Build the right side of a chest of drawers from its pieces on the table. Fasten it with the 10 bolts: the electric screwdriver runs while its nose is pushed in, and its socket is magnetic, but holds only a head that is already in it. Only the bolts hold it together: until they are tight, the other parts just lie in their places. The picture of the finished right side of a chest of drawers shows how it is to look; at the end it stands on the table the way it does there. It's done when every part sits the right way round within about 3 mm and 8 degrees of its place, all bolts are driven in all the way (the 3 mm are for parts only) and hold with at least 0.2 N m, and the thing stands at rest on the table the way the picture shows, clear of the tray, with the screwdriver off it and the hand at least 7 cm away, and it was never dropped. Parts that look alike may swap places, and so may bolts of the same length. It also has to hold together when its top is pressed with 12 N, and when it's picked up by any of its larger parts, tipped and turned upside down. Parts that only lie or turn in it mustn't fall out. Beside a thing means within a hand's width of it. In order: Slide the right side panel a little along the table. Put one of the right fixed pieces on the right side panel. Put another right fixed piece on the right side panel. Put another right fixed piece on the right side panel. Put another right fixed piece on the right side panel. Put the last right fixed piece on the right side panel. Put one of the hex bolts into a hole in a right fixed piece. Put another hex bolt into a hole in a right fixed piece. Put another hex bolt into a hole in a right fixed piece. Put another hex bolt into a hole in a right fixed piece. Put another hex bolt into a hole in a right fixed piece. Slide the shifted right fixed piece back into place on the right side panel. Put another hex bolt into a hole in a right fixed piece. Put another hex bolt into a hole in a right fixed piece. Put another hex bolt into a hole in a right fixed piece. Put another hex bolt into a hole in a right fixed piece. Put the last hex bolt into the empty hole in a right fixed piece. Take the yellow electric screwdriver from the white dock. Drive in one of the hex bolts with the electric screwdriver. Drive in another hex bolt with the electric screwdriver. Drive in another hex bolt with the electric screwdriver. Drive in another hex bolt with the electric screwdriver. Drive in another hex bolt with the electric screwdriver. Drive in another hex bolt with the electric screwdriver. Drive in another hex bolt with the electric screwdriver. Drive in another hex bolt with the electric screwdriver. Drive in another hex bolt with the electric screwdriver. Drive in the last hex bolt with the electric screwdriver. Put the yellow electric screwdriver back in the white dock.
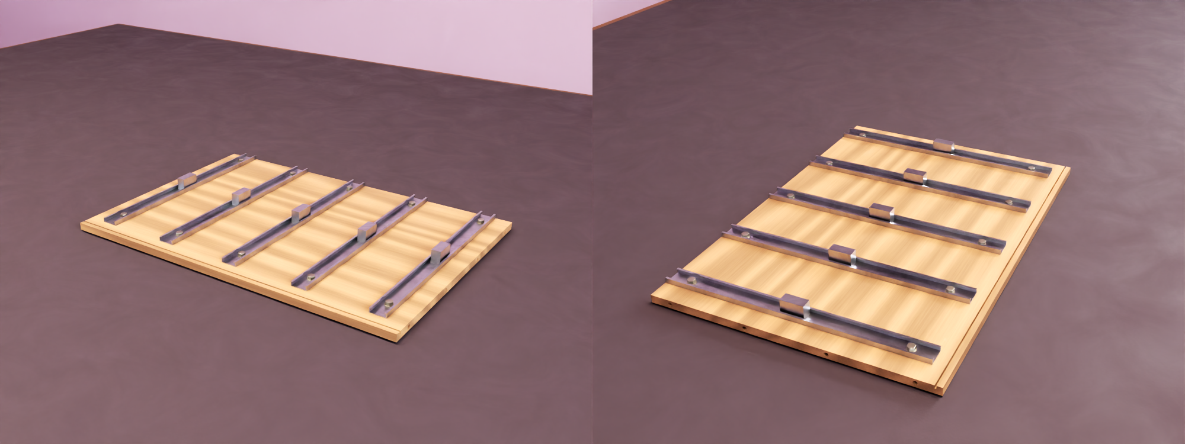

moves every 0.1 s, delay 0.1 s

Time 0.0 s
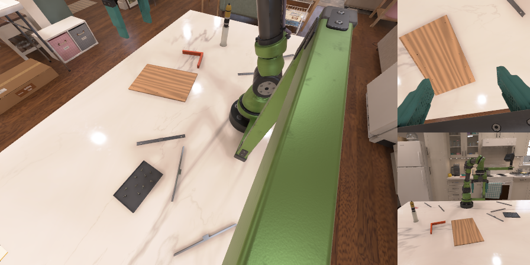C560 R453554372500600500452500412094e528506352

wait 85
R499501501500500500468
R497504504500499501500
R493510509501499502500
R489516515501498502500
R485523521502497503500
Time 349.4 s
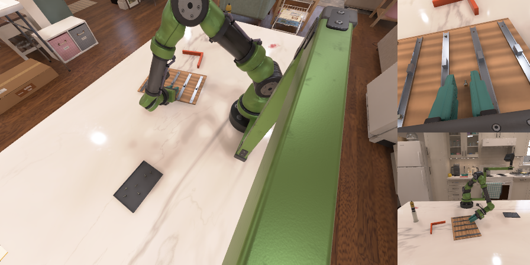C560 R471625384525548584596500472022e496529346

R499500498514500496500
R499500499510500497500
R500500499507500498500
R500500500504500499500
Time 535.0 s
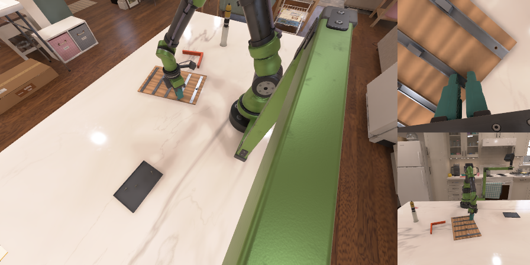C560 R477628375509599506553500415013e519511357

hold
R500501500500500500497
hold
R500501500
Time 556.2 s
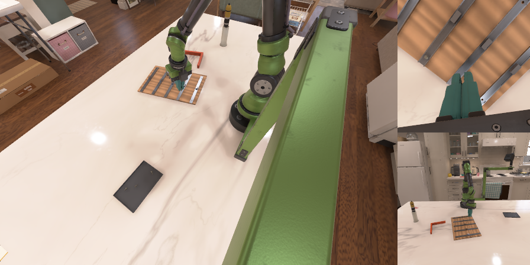C560 R479619378494600508575499566005e533505359

R502503493496473496500
R502503494498477497500
R502505494498478497500e502504520
R502507494498479498500e505507531
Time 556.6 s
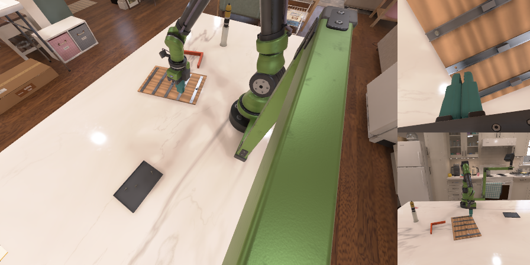C560 R480621375498600502545500589005e532506364

R502507496499482499500e505508530
R501506497500488499500
R500505499500495500500e500504511
hold
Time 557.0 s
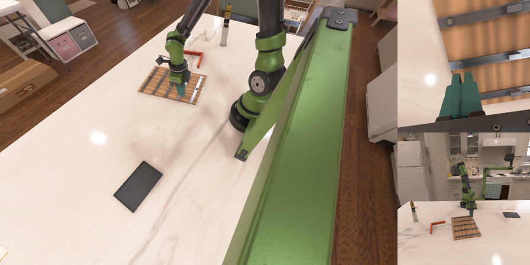C560 R480623374499600501529500596005e534509372

hold
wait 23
R499500500
R496501502
R492502504e496506510
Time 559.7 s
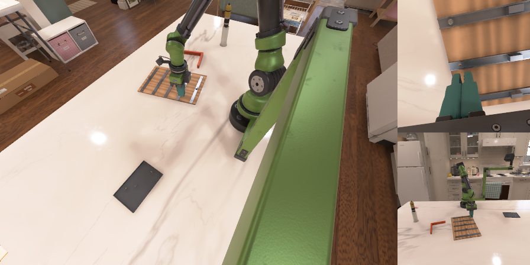C560 R480624374499600500529500596005e533509374

R488503507
R487503508e494510517
R490504506
R494505504e496508511
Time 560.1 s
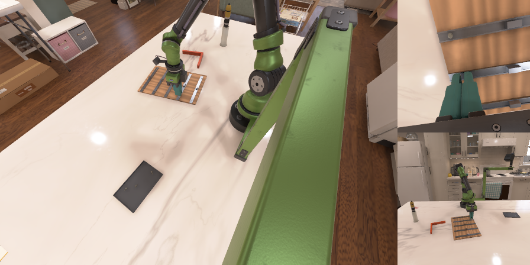C560 R475625377499600500529500596005e531513380

R496505501
R499503500
R502501500
R503500500
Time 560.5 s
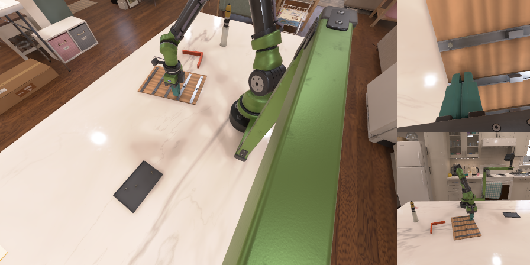C560 R474626377499600500529500596005e530515381

R502500499
R502500499
hold
R501500500
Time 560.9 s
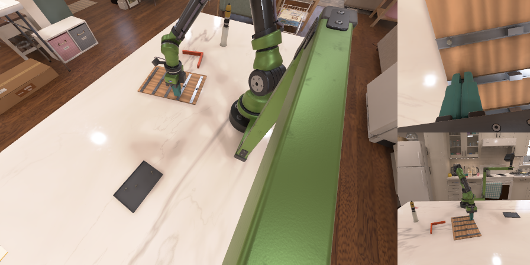C560 R475626377499600500529500596005e530514381

hold
R500498501
R500495500
R501493498
R507494493
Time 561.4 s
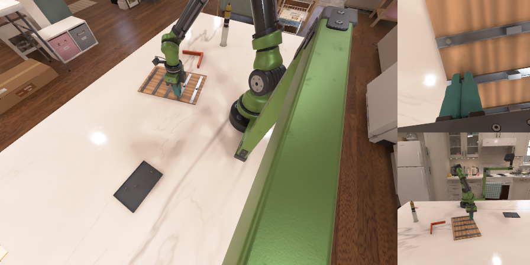C560 R475626377499600500529500596005e531514381

R512495491
R512496491
R509497494
R504499497
